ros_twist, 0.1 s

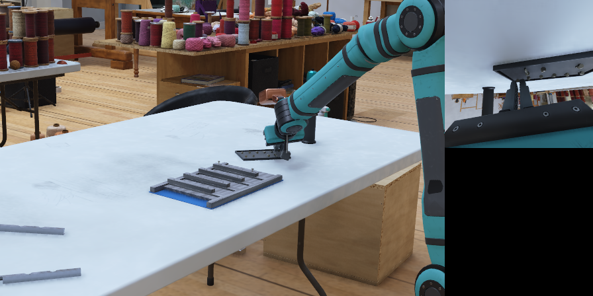R 733 -377 23, 50 -62 -61, 71 69 -12, 6. Base. Camera -322 1526 572, 54 -81 -25, -83 -56 2

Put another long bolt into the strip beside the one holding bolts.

twist: {linear: {x: -0.025, y: 0.089, z: 0.050}, angular: {x: 0.39, y: 0.25, z: -0.25}}
gripper: {position: 0.000}
cmd_vel: {linear: {x: 0.000, y: 0.000}, angular: {z: 0.00}}
